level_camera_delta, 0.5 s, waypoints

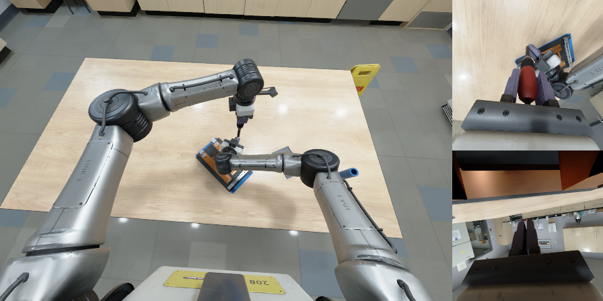R 50 671 308, 35 52 78, -91 0 41, 3. L 57 481 325, 0 100 0, 11 0 -99, 30. Base. Camera 738, 0 93 36, 100 0 0

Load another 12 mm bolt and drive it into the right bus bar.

R502494502500500500497 L500499500500500500470 B500500500
